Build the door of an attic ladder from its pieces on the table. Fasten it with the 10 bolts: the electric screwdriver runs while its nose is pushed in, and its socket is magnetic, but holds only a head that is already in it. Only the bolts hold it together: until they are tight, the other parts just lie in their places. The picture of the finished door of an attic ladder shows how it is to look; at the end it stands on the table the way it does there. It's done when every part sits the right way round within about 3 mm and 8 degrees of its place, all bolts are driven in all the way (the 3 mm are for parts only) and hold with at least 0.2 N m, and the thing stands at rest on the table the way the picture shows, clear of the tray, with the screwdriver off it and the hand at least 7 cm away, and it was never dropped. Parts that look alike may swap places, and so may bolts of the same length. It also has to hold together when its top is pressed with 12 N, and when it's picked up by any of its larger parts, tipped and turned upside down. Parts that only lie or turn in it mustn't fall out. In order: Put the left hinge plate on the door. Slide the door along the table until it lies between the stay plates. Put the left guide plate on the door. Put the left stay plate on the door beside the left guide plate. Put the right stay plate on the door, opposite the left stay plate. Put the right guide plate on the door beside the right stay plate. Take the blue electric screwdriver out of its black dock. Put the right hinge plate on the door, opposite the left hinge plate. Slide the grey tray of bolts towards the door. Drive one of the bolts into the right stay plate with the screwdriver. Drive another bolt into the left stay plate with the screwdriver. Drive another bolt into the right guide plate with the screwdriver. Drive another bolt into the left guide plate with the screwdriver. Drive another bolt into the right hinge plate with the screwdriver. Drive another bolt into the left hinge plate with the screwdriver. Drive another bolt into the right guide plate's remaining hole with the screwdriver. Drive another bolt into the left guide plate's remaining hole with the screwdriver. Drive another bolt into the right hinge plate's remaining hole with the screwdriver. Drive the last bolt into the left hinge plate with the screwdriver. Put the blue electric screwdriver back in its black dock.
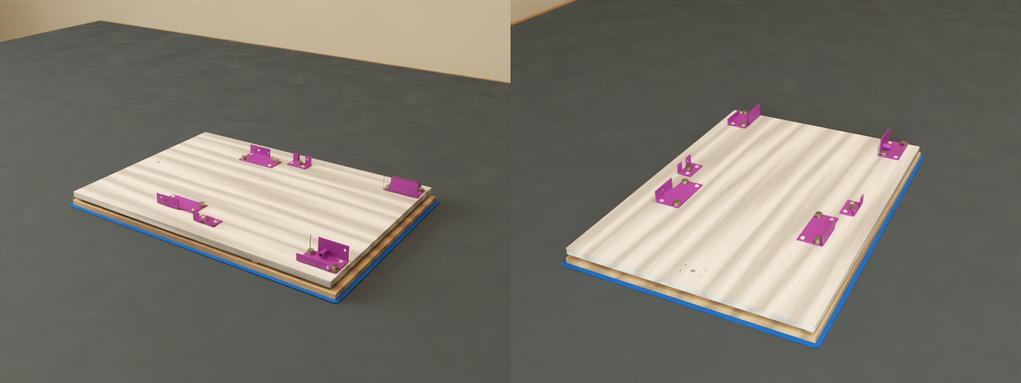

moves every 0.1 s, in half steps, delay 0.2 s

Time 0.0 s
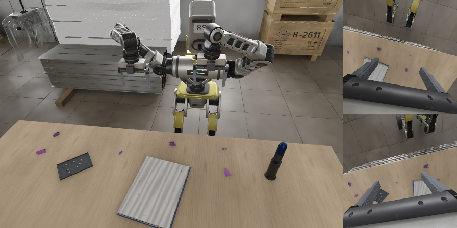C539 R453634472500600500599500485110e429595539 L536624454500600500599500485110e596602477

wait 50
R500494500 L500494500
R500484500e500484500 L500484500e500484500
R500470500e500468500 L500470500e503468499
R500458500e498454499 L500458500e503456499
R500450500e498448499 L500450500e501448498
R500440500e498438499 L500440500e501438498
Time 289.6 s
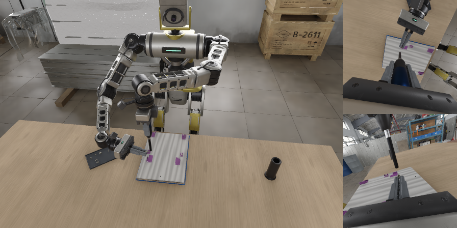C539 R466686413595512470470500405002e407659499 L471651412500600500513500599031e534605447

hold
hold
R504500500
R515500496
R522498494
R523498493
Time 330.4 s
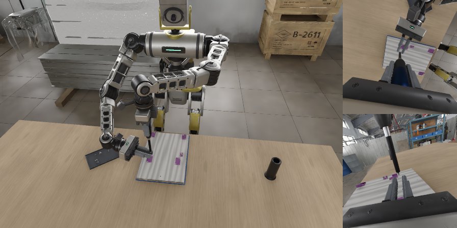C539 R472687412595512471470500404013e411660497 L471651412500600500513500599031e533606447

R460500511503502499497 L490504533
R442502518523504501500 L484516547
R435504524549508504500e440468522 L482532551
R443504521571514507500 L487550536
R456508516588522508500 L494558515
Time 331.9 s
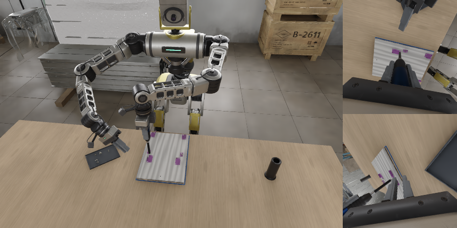C539 R441691422564574479437566541014e385631500 L467667422500600500513500599031e535615447

R461502516558582521500
R461502516554584521500
R459504515549588523500
R459504515543590525500
R459502513536592529500e510468478
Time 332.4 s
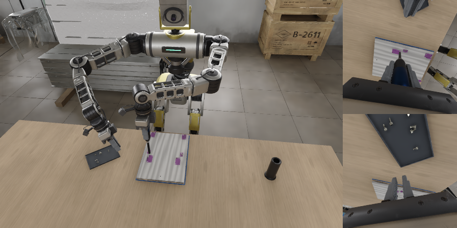C539 R430692426536592487485519597014e384620497 L467667422500600500513500599031e535615447

R459500513530594531500
R461502514522588529500
R466506513515578526500
R473518512510550517500
R480526506504522506500
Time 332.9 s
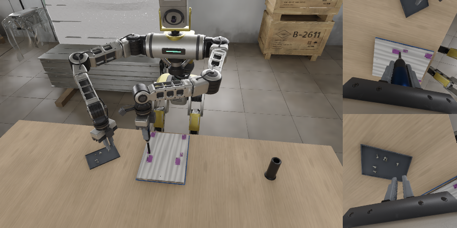C539 R420692430505600497561499580014e386613492 L467667422500600500513500599031e535615447

R489522504
R497508503500500500500
R500500500
hold
hold
hold
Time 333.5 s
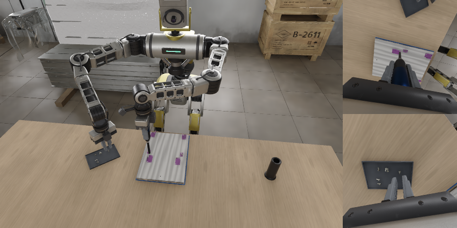C539 R416696431499600500572500569014e387614491 L467667422500600500513500599031e535615447

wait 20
R500502500500500500497
R500516500500500500508 L500504500
R502528501 L499510502
R502530501500500500497 L497512501
R500526500 L497510501
R500522500 L500506500
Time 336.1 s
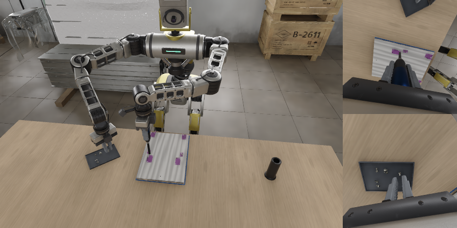C539 R416700431500600500572500569012e388615491 L467668422500600500513500599031e535616447

R500518500 L502506501
L502506501
L500506500
R500506500 L498504499
L500502500
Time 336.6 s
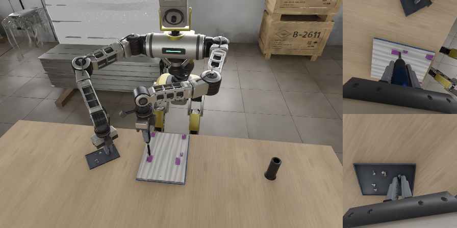C539 R416704431500600500572500569009e389618490 L467671422500600499513500599031e535617447

L500502500
hold
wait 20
L500506500
L500510500
L500514500
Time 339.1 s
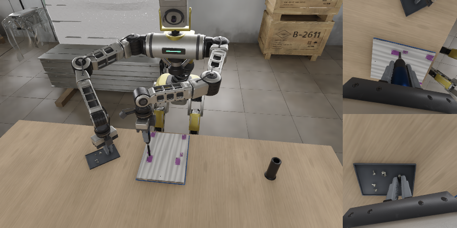C539 R416704431500600500572500569009e389618490 L467671422500600499513501599031e535618447

L500516500
L501516498
L501516498
hold
L500516500
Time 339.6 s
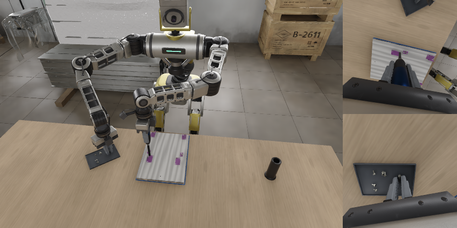C539 R416704431500600500572501569009e389618490 L467672422500600499513501599031e535618447

L500518500
hold
L500518500
hold
L500518500
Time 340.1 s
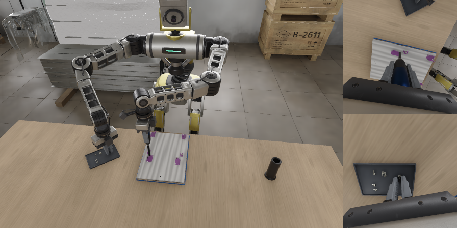C539 R416704431500600500572501569009e389618490 L467672422500600499513501599031e535618447

hold
L500518500
hold
hold
hold
